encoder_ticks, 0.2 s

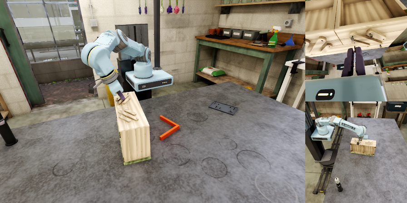R joints 44 64 33 39 -46 113 -149, 638 -320 209, 0 39 -92, -100 4 2, 6. Torso joints 489. Base. Camera 1268 -449 521, -81 35 -48, 41 91 -2
2547,2772,2428,2488,1522,3336,351,6,489,0,0,2048

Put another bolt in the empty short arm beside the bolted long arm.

2546,2775,2427,2487,1522,3333,352,0,489,0,0,2048
